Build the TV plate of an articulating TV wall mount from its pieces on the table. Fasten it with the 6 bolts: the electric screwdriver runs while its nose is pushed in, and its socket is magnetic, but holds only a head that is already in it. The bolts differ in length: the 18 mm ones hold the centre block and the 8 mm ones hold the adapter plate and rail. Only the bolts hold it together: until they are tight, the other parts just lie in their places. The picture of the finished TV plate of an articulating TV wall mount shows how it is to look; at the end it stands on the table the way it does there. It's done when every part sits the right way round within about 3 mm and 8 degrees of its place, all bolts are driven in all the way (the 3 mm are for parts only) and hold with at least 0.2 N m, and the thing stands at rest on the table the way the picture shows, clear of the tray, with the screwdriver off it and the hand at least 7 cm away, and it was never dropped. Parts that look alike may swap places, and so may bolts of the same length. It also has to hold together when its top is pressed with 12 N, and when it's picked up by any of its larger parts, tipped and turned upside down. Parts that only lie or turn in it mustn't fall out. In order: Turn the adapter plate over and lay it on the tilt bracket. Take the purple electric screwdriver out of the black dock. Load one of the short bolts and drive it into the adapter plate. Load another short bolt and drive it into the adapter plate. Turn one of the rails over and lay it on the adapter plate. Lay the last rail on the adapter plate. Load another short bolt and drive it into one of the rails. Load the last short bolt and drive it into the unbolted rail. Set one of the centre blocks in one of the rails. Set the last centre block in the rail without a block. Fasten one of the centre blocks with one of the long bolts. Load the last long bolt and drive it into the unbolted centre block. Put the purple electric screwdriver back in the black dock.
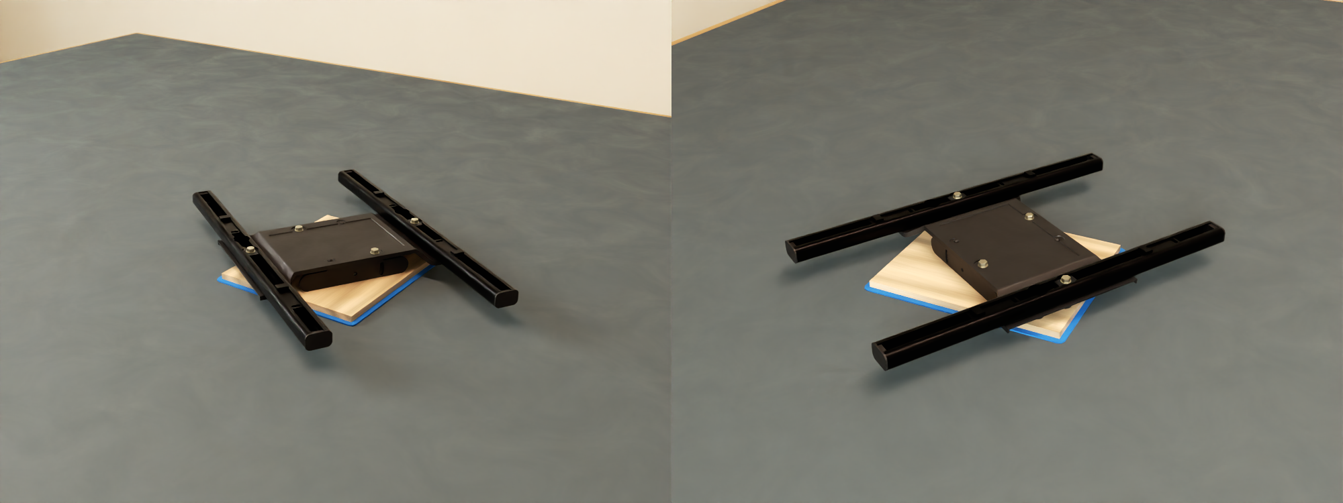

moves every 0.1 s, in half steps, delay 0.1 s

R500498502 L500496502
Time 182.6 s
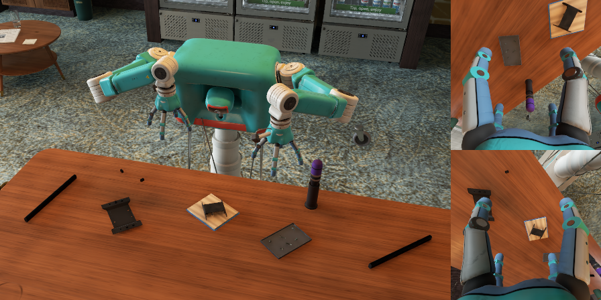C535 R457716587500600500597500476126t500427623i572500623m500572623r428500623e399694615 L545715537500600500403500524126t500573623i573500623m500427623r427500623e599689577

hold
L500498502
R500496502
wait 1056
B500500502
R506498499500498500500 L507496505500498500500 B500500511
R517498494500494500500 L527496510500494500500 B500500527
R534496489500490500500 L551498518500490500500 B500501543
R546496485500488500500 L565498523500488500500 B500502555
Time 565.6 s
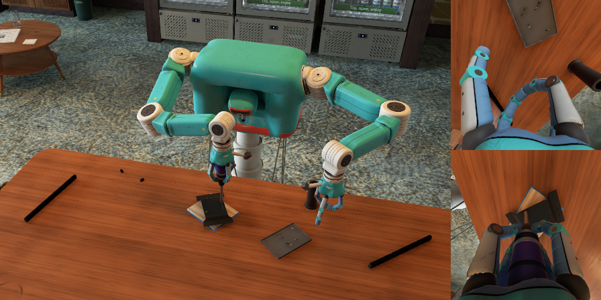C535 R503754564500600499414500448028t500481623i520500622m500522622r480500622e445723601 L588755525500600500417500555000t500503610i575500622m500496610r424500622e643699572

Rt500530478i461500468m500459468
R500500500500494500500
R498496501500486500500e491486496
R498494501500488500500
Re489484497
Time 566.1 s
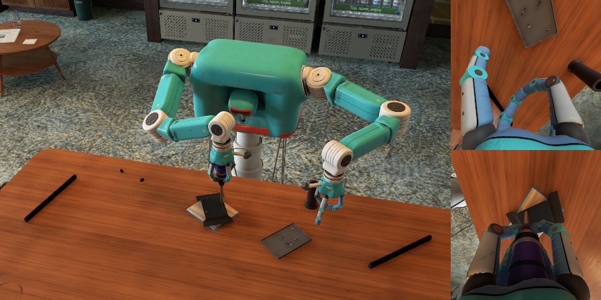C535 R503754564500600500417500444027t500482622i520500622m500523622r480500622e446725602 L588755525500600500417500555000t500503610i575500622m500496610r424500622e643699572

R501496502
R501494502e491484496
R501492502
R500490500e491482496
R500488500e491478496
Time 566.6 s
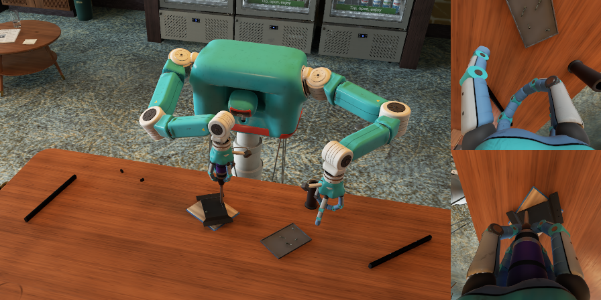C535 R503753564500600500418501443027t500482622i520500622m500523622r480500622e444722601 L588756525500600501417500555000t500503610i575500622m500496610r424500622e643699572

hold
R501490502e496488499
hold
hold
hold
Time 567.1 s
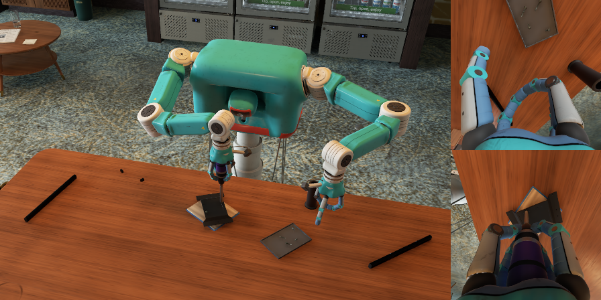C535 R503752563500600500418500443027t500482622i520500622m500523622r480500622e443718600 L587755525500600501417500555000t500503610i575500622m500496610r424500622e643699572

hold
hold
hold
hold
hold
hold
hold
hold
hold
hold
hold
hold
hold
hold
Rt500529479
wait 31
Rm500459467
hold
hold
hold
hold
hold
hold
hold
hold
hold
hold
hold
hold
hold
hold
hold
hold
hold
hold
hold
hold
hold
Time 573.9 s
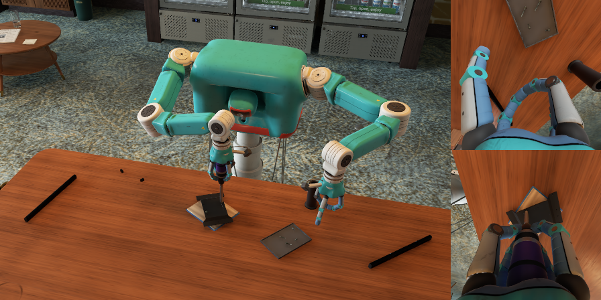C535 R503752564500600500418500443027t500482623i520500622m500523622r480500622e443718600 L587755525500600501417500555000t500503610i575500622m500496610r424500622e643699572

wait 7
Rt500529480
hold
hold
hold
hold
hold
Lt500484485m500524476
Lt500488490m500520482
Lt500504506i499500501m500503504r501500501
Lt500536517i498500501m500469518r502500501
Lt500558514m500435513r503500501
Lt500553507i498500501m500443508
Ri461501468 Lt500533498m500463498
Ri461501468 Lt500519496m500478495
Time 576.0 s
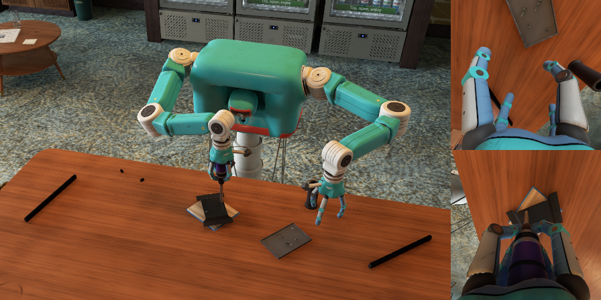C535 R503752564500600500418500443027t500482623i520500622m500523622r480500622e443718600 L587755525500600501417500555091t500554627i573500623m500449628r427500623e643699572

Ri461501468
Ri461501468
Ri461501468
Ri461501468
Ri461501468
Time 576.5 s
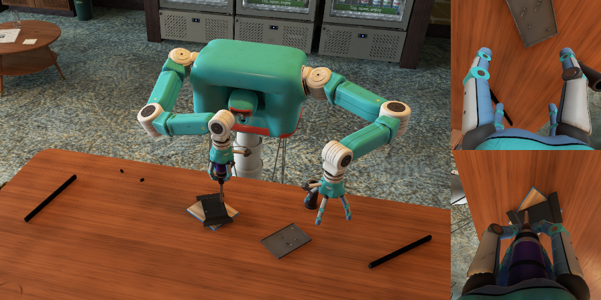C535 R503752564500600500418500443027t500482623i520500622m500523622r480500622e443718600 L587755525500600501417500555126t500573623i573500623m500427624r428500623e643699572

Ri461501468
Ri461501468 L506498500t500498500i497500501m500503500r504500501
Ri461501468 L524498496500498500500t500487504i481500505m500519505r520500505
Ri461501468r539501467 L545500492500494500500t500477505i465500505m500534505r535500505
Ri461501468r539501467 L567504486500490500500t500465503i448500499m500551499r551500498
Ri461501468r539501467 L582506481498490501500t500474499i460500495m500540495r539500495
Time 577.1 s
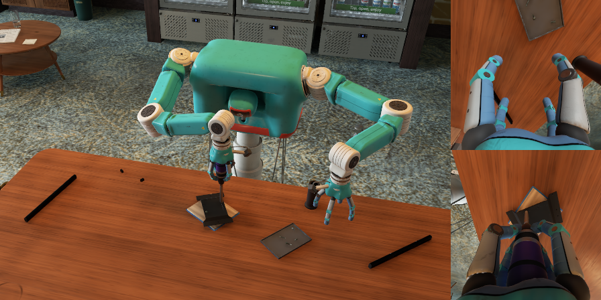C535 R503752564500600500418500443027t500482623i520500622m500523622r480500622e443718600 L594756523500600501415500553092t500556628i549500628m500450628r451500628e645698573

Ri461501468r539501467 L590506479498488501500t500475494i465500486m500536486r535500486
Ri461501468r539501467 L592504479500488500500t500485494i479500486m500521486r521500486
Ri461501468r539501467 L594504478500488500500t500499497i501500496m500499496r499500496
Ri461501468r539501467 L594504480500488500500t500499499i512500504m500488504r488500504
Ri461501468r539501467 L594504480500490500500t500509501i527500508m500473508r473500509
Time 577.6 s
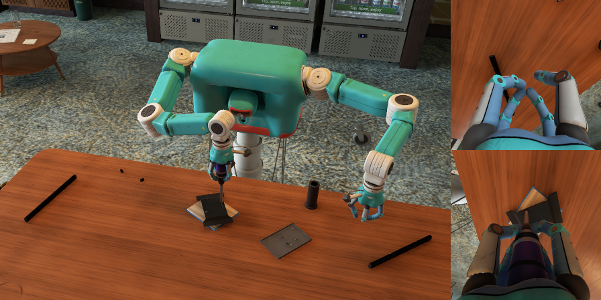C535 R503752564500600500418500443027t500482623i520500622m500523622r480500622e443718600 L619758517500600501410499543027t500528623i512500616m500488616r489500616e652697580

Ri461501468r539501467 L592504479499490498500t500504500i518500505m500482505r481500506
Ri461501468r539501467 L591504477498488499500t500506500i514500502m500486502r486500503
Ri461501468r539501467 L590508479498488501500t500497500i501500501m500499501r499500501
Ri461501468r539501467 L580514482500490500500m500502500r502500500
Ri461501468r539501467 L560522485499492498500m500503500
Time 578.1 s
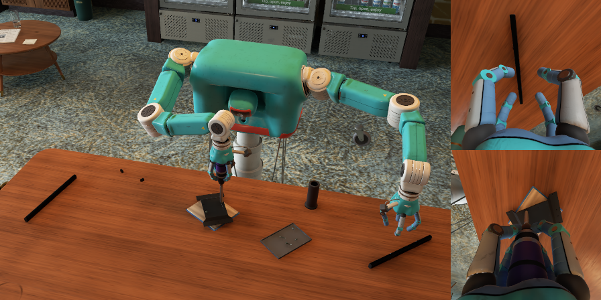C535 R503752564500600500418500443027t500482623i520500622m500523622r480500622e443718600 L641761511499600500406499534053t500534623i533500623m500467623r467500623e654698582

Ri461501468r539501467 L529528494
Ri461501468r539501467 L508526500
Ri461501468r539501467 L501512502
Ri461501468r539501467
Ri461501468r539501467
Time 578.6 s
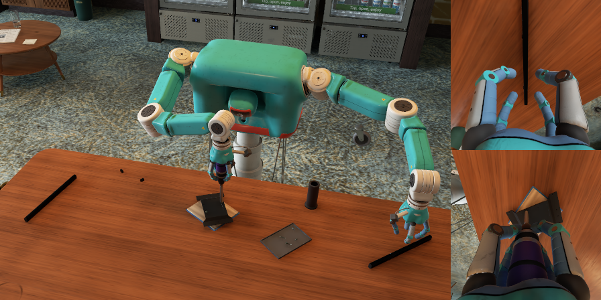C535 R503752564500600500418500443027t500482623i520500622m500523622r480500622e443718600 L650768509500600500405500531047t500530623i530500623m500470623r470500623e652701581

Ri461501468r539501467
Ri461501468r539501467
Ri461501468r539501467
Ri461501468m499459467r539501467
Ri461501468m499458467r539501467
Ri461501468m499458467r539501467
Ri461501468m499459467r539501467
Ri461501468m499459467r539501467
Ri461501468m499458467r539501467
Ri461501468m499458467r539501467
Ri461501468m499458467r539501467
Ri461501468r539501467
Ri461501468r539501467
Ri461501468r539501467
Ri461501468r539501467
Ri461501468r539501467
Ri461501468r539501467
Ri461501468r539501467
Ri461501468r539501467
Ri461501468r539501467
Ri461501468r539501467
Ri461501468r539501467
Ri461501468r539501467
Ri461501468r539501467
Ri461501468m499458466r539501467
Ri461501468m499458466r539501467
Ri461501468m499458466r539501467
Ri461501468m499458466r539501467
Ri461501468m499458466r539501467
Ri461501468m499458466r539501467
Ri461501468m499458466r539501467
Ri461501468m499458466r539501467
Ri461501468m499458466r539501467
Ri461501468m499458466r539501467
Ri461501468m499458466r539501467
Ri461501468m499458466r539501467
Ri461501468m499458466r539501467
Ri461501468m499458466r539501467
Ri461501468m499458466r539501467
Ri461501468m499458466r539501467
Ri461501468m499458466r539501467
Ri461501468m499458466r539501467
Ri461501468m499458466r539501467
Ri461501468m499458466r539501467
Ri461501468m499458466r539501467 L501504502
Ri461501468m499458466r539501467 L499522502
Ri461501468m499458466r539501467 L497542503501498502500
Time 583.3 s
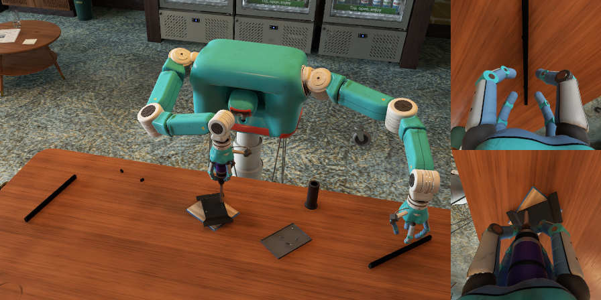C535 R503752564500600500418500443027t500482623i520500622m500523622r480500622e443718600 L650768509500600500405500531047t500530623i530500623m500470623r470500623e652702581

Ri461501468m499458466r539501467 L497558505
Ri461501468m499458466r539501467 L497562505
Ri461501468m499458466r539501467 L499550504
Ri461501468m499458466r539501467 L499528504
Rt500528481i461501468m499458466r539501467 L497510511
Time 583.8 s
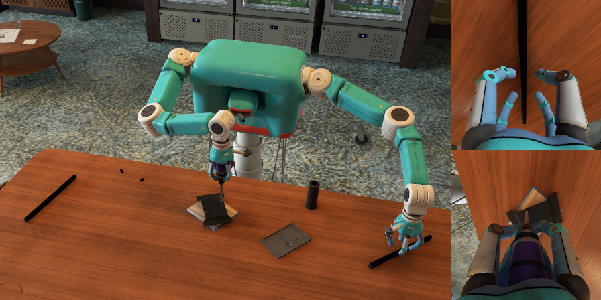C535 R503752564500600500418500443027t500482623i520500622m500523622r480500622e443718600 L649783509499600500405499530047t500530623i530500623m500470623r470500623e650709579

Ri461501468m499458466r539501467 L494498514
Ri461501468m499458466r539501467 L494492514
Ri461501468m499458466r539501467 L494486514
Ri461501468m499458466r539501467 L496472509
Ri461501468m499458466r539501467 L507456509
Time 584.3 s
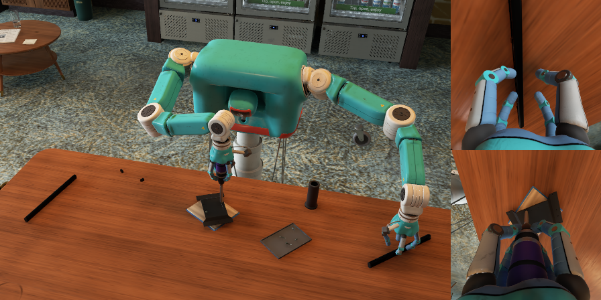C535 R503752564500600500418500443027t500482623i520500622m500523622r480500622e443718600 L647784512499600500405499530047t500530623i530500623m500470623r470500623e653708582

Ri461501468m499458466r539501467 L524446512
Ri461501468m499458466r539501467 L545444519
Ri461501468m499458466r539501467 L561448527500500500500
Ri461501468m499458466r539501467 L564456530
Ri461501468m499458466r539501467 L552466523
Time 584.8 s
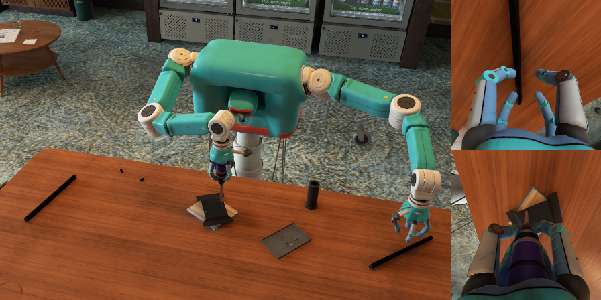C535 R503752564500600500418500443027t500482623i520500622m500523622r480500622e443718600 L656771516500600500405500530047t500530623i530500623m500470623r470500623e658700587

Ri461501468m499458466r539501467 L533478514
Ri461501468m499458466r539501467 L516488506
Ri461501468m499458466r539501467
Ri461501468m499458466r539501467
Ri461501468m499458466r539501467
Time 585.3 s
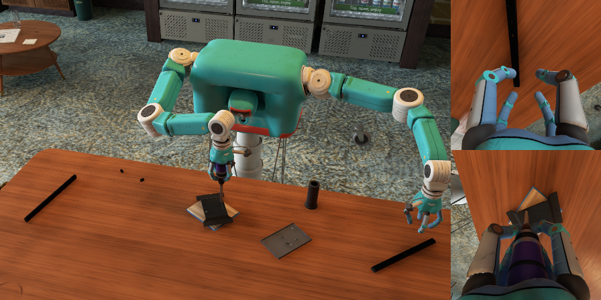C535 R503752564500600500418500443027t500482623i520500622m500523622r480500622e443718600 L664767519500600500405500530047t500530623i530500623m500470623r470500623e660697590

Ri461501468m499458466r539501467
Ri461501468m499458466r539501467
Ri461501468m499458466r539501467
Ri461501468m499458466r539501467
Ri461501468m499458466r539501467
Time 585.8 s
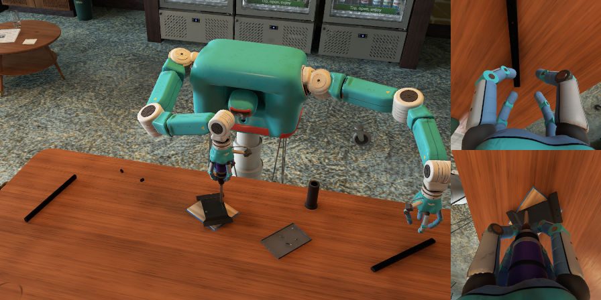C535 R503752564500600500418500443027t500482623i520500622m500523622r480500622e443718600 L664767519500600500405500530047t500530623i530500623m500470623r470500623e660697590

Ri461501468m499458466r539501467
Ri461501468m499458466r539501467
Ri461501468m499458466r539501467
Ri461501468m499458466r539501467
Ri461501468m499458466r539501467
Ri461501468m499458466r539501467
Ri461501468m499458466r539501467
Ri461501468m499458466r539501467
Ri461501468m499458466r539501467
Ri461501468m499458466r539501467
Ri461501468m499458466r539501467
Ri461501468m499458466r539501467
Ri461501468m499458466r539501467
Ri461501468m499458466r539501467
Ri461501468m499458466r539501467
Ri461501468m499458466r539501467
Ri461501468m499458466r539501467
Ri461501468m499458466r539501467
Ri461501468m499458466r539501467
Ri461501468m499458466r539501467
Ri461501468m499458466r539501467
Ri461501468m499458466r539501467
Ri461501468m499458466r539501467
Ri461501468m499458466r539501467
Ri461501468m499458466r539501467
Ri461501468m499458466r539501467
Ri461501468m499458466r539501467
Ri461501468m499458466r539501467
Ri461501468m499458466r539501467
Ri461501468m499458466r539501467
Ri461501468m499458466r539501467
Ri461501468m499458466r539501467
Ri461501468m499458466r539501467
Ri461501468m499458466r539501467
Ri461501468m499458466r539501467
Ri461501468m499458466r539501467
Ri461501468m499458466r539501467
Ri461501468m499458466r539501467
Ri461501468m499458466r539501467
Ri461501468m499458466r539501467
Ri461501468m499458466r539501467
Ri461501468m499458466r539501467
Ri461501468m499458466r539501467
Ri461501468m499458466r539501467
Ri461501468m499458466r539501467
Ri461501468m499458466r539501467
Ri461501468m499458466r539501467
Ri461501468m499458466r539501467
Ri461501468m499458466r539501467
Ri461501468m499458466r540501467
Ri461501468m499458466r540501467
Ri461501468m499458466r539501467
Ri461501468m499458466r539501467
Ri461501468m499458466r540501467
Ri461501468m499458466r540501467
Ri461501468m499458466r540501467
Ri461501468m499458466r540501467
Ri461501468m499458466r540501467
Ri461501468m499458466r540501467
Ri461501468m499458466r540501467
Ri461501468m499458466r540501467
Ri461501468m499458466r540501467
Ri461501468m499458466r540501467
Rt500528482i461501468m499458466r540501467
Ri461501468m499458466r540501467
Ri461501468m499458466r540501467
Ri461501468m499458466r540501467
Ri461501468m499458466r540501467
Ri461501468m499458466r540501467
Ri461501468m499458466r540501467
Ri461501468m499458466r540501467
Ri461501468m499458466r540501467
Ri461501468m499458466r540501467
Ri461501468m499458466r540501467
Ri461501468m499458466r540501467
Ri461501468m499458466r540501467
Ri461501468m499458466r540501467
Ri461501468m499458466r540501467
Ri461501468m499458466r540501467
Ri461501468m499458466r540501467
Ri461501468m499458466r540501467
Ri461501468m499458465r540501466
Ri461501468m499458465r540501466
Ri461501468m499458466r540501467
Ri461501468m499458466r540501467
Ri461501468m499458466r540501467
Ri461501468m499458465r540501466
Ri461501468m499458465r540501466
Ri461501468m499458465r540501466
Ri461501468m499458466r540501467
Ri461501468m499458466r540501467
Ri461501468m499458465r540501466
Ri461501468m499458465r540501466
Ri461501468m499458465r540501466
Ri461501468m499458465r540501466
Ri461501468m499458465r540501466
Ri461501468m499458465r540501466
Ri461501468m499458465r540501466
Ri461501468m499458465r540501466
Ri461501468m499458465r540501466
Ri461501468m499458465r540501466
Ri461501468m499458465r540501466
Ri461501468m499458465r540501466
Ri461501468m499458465r540501466
Ri461501468m499458465r540501466
Ri461501468m499458465r540501466
Ri461501468m499458465r540501466
Ri461501468m499458465r540501466
Ri461501468m499458465r540501466
Ri461501468m498458465r540501466
Ri461501468m498458465r540501466
Ri461501468m498458465r540501466
Ri461501468m498458465r540501466
Ri461501468m498458465r540501466
Ri461501468m498458465r540501466
Ri461501468m498458465r540501466
Ri461501468m498458465r540501466
Ri461501468m498458465r540501466
Ri461501468m498458465r540501466
Ri461501468m498458465r540501466
Ri461501468m498458465r540501466
Ri461501468m498458465r540501466
Ri461501468m498458465r540501466
Ri461501468m498458465r540501466
Ri461501468m498458465r540501466
Ri461501468m498458465r540501466
Ri461501468m498458465r540501466
Ri461501468m498458465r540501466
Ri461501468m498458465r540501466
Ri461501468m498458465r540501466
Ri461501468m498458465r540501466
Ri461501468m498458465r540501466
Ri461501468m498458465r540501466
Ri461501468m498458465r540501466
Ri461501468m498458465r540501466
Ri461501468m498458465r540501466
Ri461501468m498458465r540501466
Ri461501468m498458465r540501466
Ri461501468m498458465r540501466
Ri461501468m498458465r540501466
Ri461501468m498458465r540501466
Ri461501468m498458465r540501466
Ri461501468m498458465r540501466
Ri461501468m498458465r540501466
Ri461501468m498458465r540501466
Ri461501468m498458465r540501466
Ri461501468m498458465r540501466
Ri461501468m498458465r540501466
Ri461501468m498458465r540501466
Ri461501468m498458465r540501466
Ri461501468m498458465r540501466
Ri461501468m498458465r540501466
Ri461501468m498458465r540501466
Ri461501468m498458465r540501466
Ri461501468m498458465r540501466
Ri461501468m498458465r540501466
Ri461501468m498458465r540501466
Ri461501468m498458465r540501466
Ri461501468m498458465r540501466
Ri461501468m498458465r540501466
Ri461501468m498458465r540501466
Ri461501468m498458465r540501466
Ri461501468m498458465r540501466
Ri461501468m498458465r540501466
Ri461501468m498458465r540501466
Ri461501468m498458465r540501466
Ri461501468m498458465r540501466
Ri461501468m498458465r540501466
Ri461501468m498458465r540501466
Ri461501468m498458465r540501466
Ri461501468m498458465r540501466
Ri461501468m498458465r540501466
Ri461501468m498458465r540501466
Ri461501468m498458465r540501466
Ri461501468m498458465r540501466
Ri461501468m498458465r540501466
Ri461501468m498458465r540501466
Ri461501468m498458465r540501466
Ri461501468m498458465r540501466
Ri461501468m498458465r540501466
Ri461501468m498458465r540501466
Ri461501468m498458465r540501466
Ri461501468m498458465r540501466
Ri461501468m498458465r540501466
R501486502i461501468m498458465r540501466 L501490502
R499466502i461501468m498458465r540501466e492468494 L501480502
R488448508i461501468m498458465r540501466e476442494 L501468502
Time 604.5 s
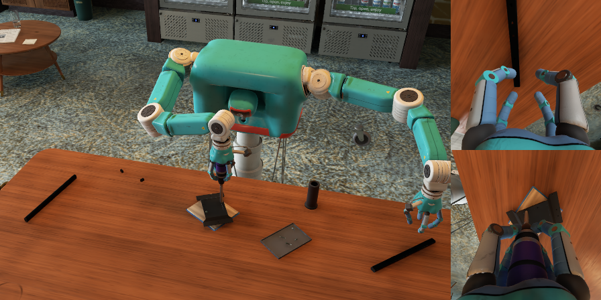C535 R503752564500600500418500443027t500482623i520500622m500523622r480500622e443718600 L664766519500600500405500530047t500530623i530500623m500470623r470500623e660697590

R466440520i461501468m498458465r540501466e451426501 L499456502
R445438532i461501468m498458465r540501466e427418514 L499454502
R426442539i461501468m498458465r540501466e414416528 L501462502
R420444541i461501468m498458465r540501466e414426541 L500474500e498486501
R417444544i461501468m498458465r540501466
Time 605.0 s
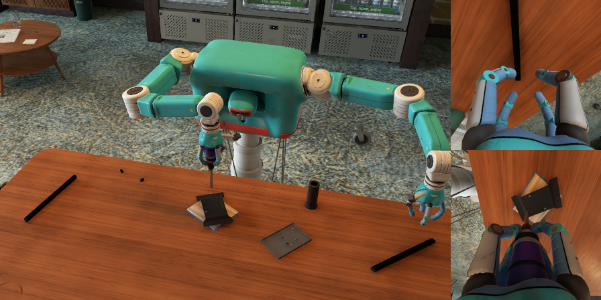C535 R492738569500600500418500443027t500482623i520500622m500523622r480500622e428699602 L663757519500600500405500530047t500530623i530500623m500470623r470500623e660693591

R415450544i461501468m498458465r540501466e422448557
R413462547i461501468m498458465r540501466 Le500500500
R411470546i461501468m498458465r540501466e426474568 L502496501
R410484548i461501468m498458465r540501466 Le501508502
R407482547i461501468m498458465r540501466e434486583
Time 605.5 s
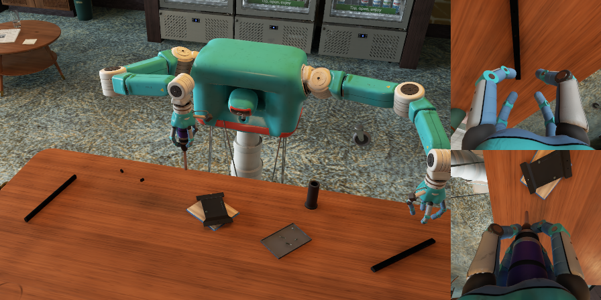C535 R468728581501600500418501443027t500482623i520500622m500523622r480500622e406688618 L663756519499600501405499530047t500530623i530500623m500470623r470500623e660691591

R408490550i461501468m498458465r540501466
R409482546i461501468m498458465r540501466
R408486549i461501468m498458465r540501466
R410488548i461501468m498458465r540501466
R413488547501500502500i461501468m498458465r540501466
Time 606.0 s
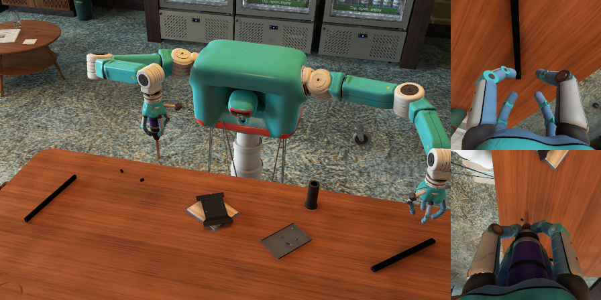C535 R445726593501600500418501443027t500482623i520500622m500523622r480500622e390685643 L663756519500600500405500530047t500530623i530500623m500470623r470500623e660692591

R424488542i461501468m498458465r540501466
R444490530i461501468m498458465r540501466
R466490518i461501468m498458465r540501466
R486492508i461501468m498458465r540501466
R497494503i461501468m498458465r540501466
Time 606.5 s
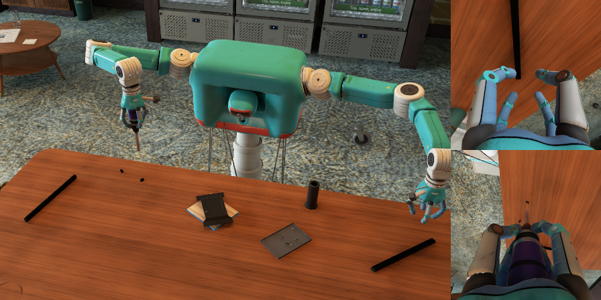C535 R425724603500600500418500443027t500482623i520500622m500523622r480500622e385682663 L663756519500600500405500530047t500530623i530500623m500470623r470500623e660692591

Ri461501468m498458465r540501466
Ri461501468m498458465r540501466
Ri461501468m498458465r540501466
Ri461501468m498458465r540501466
Ri461501468m498458465r540501466
Ri461501468m498458465r540501466
Ri461501468m498458465r540501466
Ri461501468m498458465r540501466
Ri461501468m498458465r540501466
Ri461501468m498458465r540501466
Ri461501468m498458465r540501466
Ri461501468m498458465r540501466
Ri461501468m498458465r540501466
Ri461501468m498458465r540501466
Ri461501468m498458465r540501466
Ri461501468m498458465r540501466
Ri461501468m498458465r540501466
Ri461501468m498458465r540501466
Ri461501468m498458465r540501466
Ri461501468m498458465r540501466
Ri461501468m498458465r540501466
R499494504i461501468m498458465r540501466 L498496499 B500500494
R494494514500504500500i461501468m498458465r540501466 L482496486500504500500 B500500479
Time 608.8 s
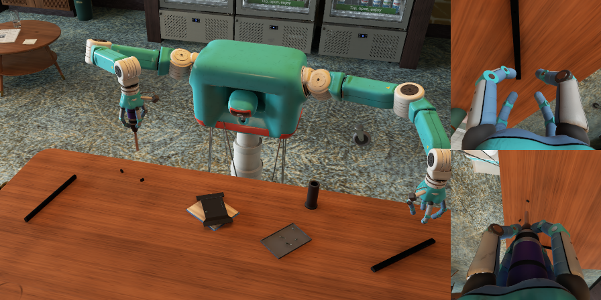C535 R424724603500600500418500443027t500482623i520500622m500523622r480500622e385682664 L663756519500600500405500530047t500530623i530500623m500470623r470500623e660692591

R483494534500510500500i461501468m498458465r540501466 L457496464500510500500 B500500461
R475496549500512500500i461501468m498458465r540501466 L436496453500512500500 B500499451
R481496542500510500500i461501468m498458465r540501466 L440498461499510498500 B500497452
R490494519500504500500i461501468m498458465r540501466 L471498485 B500496463
R502494490500496500500i461501468m498458465r540501466 L517498515500496500500 B500494482
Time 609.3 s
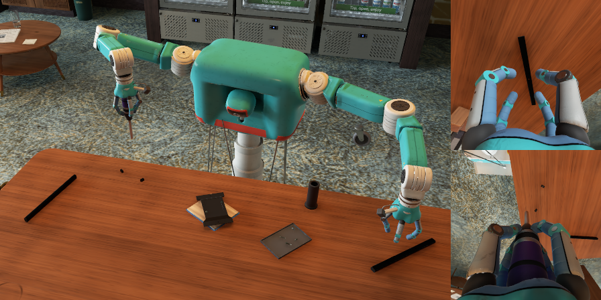C535 R415724626500600500408500461027t500482623i520500622m500523622r480500622e389679693 L633756496500600500413500549047t500530623i530500623m500470623r470500623e644697567

R509494465500490500500i461501468m498458465r540501466 L554498537501490502500
R513494461500490500500i461501468m498458465r540501466 L561496542498490501500
R510494473500492500500i461501468m498458465r540501466e494504463 L541496532498492501500
R504496485i461501468m498458465r540501466 L522496519
Ri461501468m498458465r540501466 L510496508
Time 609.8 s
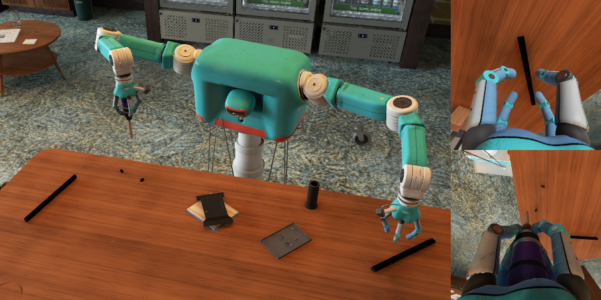C535 R416724623501600501409501458027t500482623i520500622m500523622r480500622e389681689 L637756499500600500411500546047t500530623i530500623m500470623r470500623e648692571

R502496499i461501468m498458465r540501466 L506498504
Ri461501468m498458465r540501466
Ri461501468m498458465r540501466
Ri461501468m498458465r540501466 L501496502
Ri461501468m498458465r540501466 L501498502 B500500500
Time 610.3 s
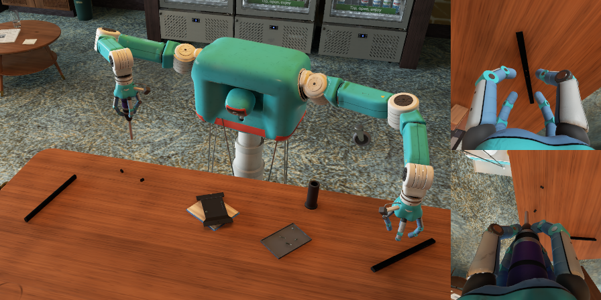C535 R416724622500600501410501457027t500482623i520500622m500523622r480500622e389681689 L639756500500600500411500545047t500530623i530500623m500470623r470500623e649692572

R501496502i461501468m498458465r540501466
Ri461501468m498458465r540501466
Ri461501468m498458465r540501466
Ri461501468m498458465r540501466
Ri461501468m498458465r540501466
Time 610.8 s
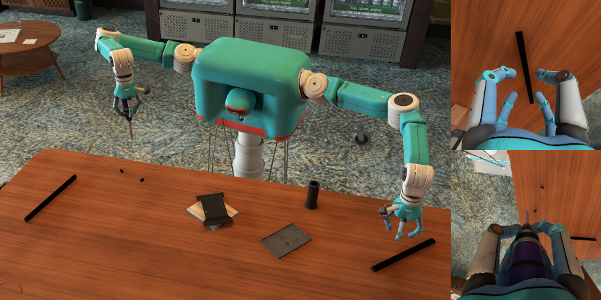C535 R416724622500600500410501457027t500482623i520500622m500523622r480500622e389681689 L639756500500600500411500545047t500530623i530500623m500470623r470500623e649692572

Ri461501468m498458465r540501466
Ri461501468m498458465r540501466
Ri461501468m498458465r540501466
Ri461501468m498458465r540501466
Ri461501468m498458465r540501466
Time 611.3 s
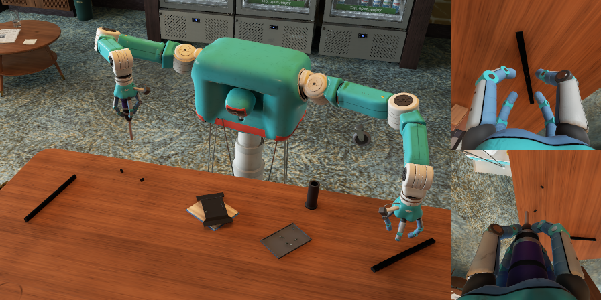C535 R416724622500600500410501457027t500482623i520500622m500523622r480500622e389681689 L639756500500600500411500545047t500530623i530500623m500470623r470500623e649692572

Ri461501468m498458465r540501466
Ri461501468m498458465r540501466
Ri461501468m498458465r540501466
Ri461501468m498458465r540501466
Ri461501468m498458465r540501466
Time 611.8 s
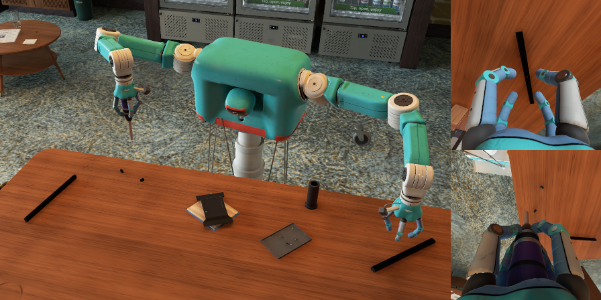C535 R416724622500600500410501457027t500482623i520500622m500523622r480500622e389681689 L639756500500600500411500545047t500530623i530500623m500470623r470500623e649692572

Ri461501468m498458465r540501466
Ri461501468m498458465r540501466
Ri461501468m498458465r540501466
Ri461501468m498458465r540501466
Ri461501469m498458465r540501466
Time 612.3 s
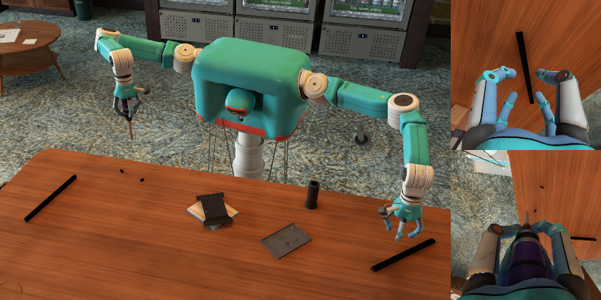C535 R416724622500600500410501457027t500482623i520500622m500523622r480500622e389681689 L639756500500600500411500545047t500530623i530500623m500470623r470500623e649692572

Ri461501469m498458465r540501466
Ri461501468m498458465r540501466
Ri461501468m498458465r540501466
Ri461501469m498458465r540501466
Ri461501469m498458465r540501466
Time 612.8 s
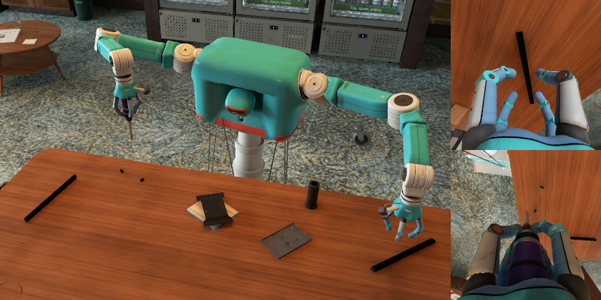C535 R416724622500600500410501457027t500482623i520500622m500523622r480500622e389681689 L639756500500600500411500545047t500530623i530500623m500470623r470500623e649692572

Ri461501469m498458465r540501466
Ri461501469m498458465r540501466
Ri461501469m498458465r540501466
Ri461502469m498458465r540501466
Ri461502469m498458465r540501466
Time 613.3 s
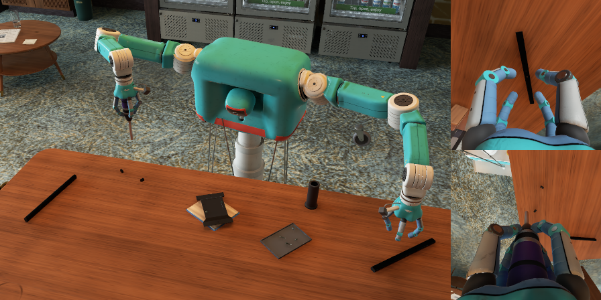C535 R416724622500600500410501457027t500482623i520500622m500523622r480500622e389681689 L639756500500600500411500545047t500530623i530500623m500470623r470500623e649692572

Ri461502469m498458465r540501466
Ri461502469m498458465r540501466
Ri461502468m498458465r540501465
Ri461502468m498458465r540501465
Ri461502469m498458465r540501466
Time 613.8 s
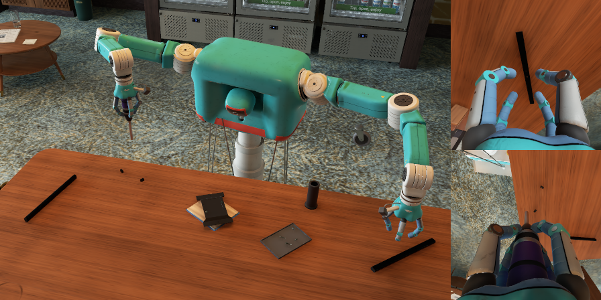C535 R416724622500600500410501457027t500482623i520500622m500523622r480500622e389681689 L639756500500600500411500545047t500530623i530500623m500470623r470500623e649692572

Ri461502469m498458465r540501466
Ri461502469m498458465r540501466
Ri461502468m498458465r540501465
Ri461502468m498458465r540501465
Rt499527482i461502469m498458465r540501466
Ri461502469m498458465r540501466
Ri461502469m498458465r540501466
Ri461502468m498458465r540501465
Ri461502468m498458465r540501465
Ri461502469m498458465r540501466
